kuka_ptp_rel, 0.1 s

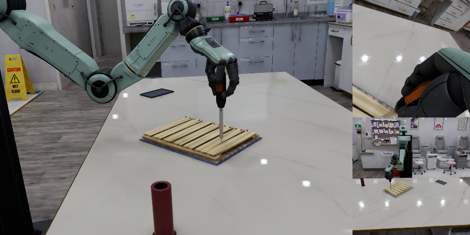R joints -5 43 93 -21 -104 25, 763 6 187, 0 1 -100, 86 -51 0, 19, tips 21 38 148, 32 73 149, 9 77 149, -13 51 67. Torso joints 510. Base. Camera 870 -999 445, -23 92 -32, 97 22 -5

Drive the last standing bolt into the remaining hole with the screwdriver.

PTP_REL {A1 0.36, A2 0.56, A3 -0.20, A4 0.17, A5 -0.26, A6 -0.37}
GRIP(3.6)
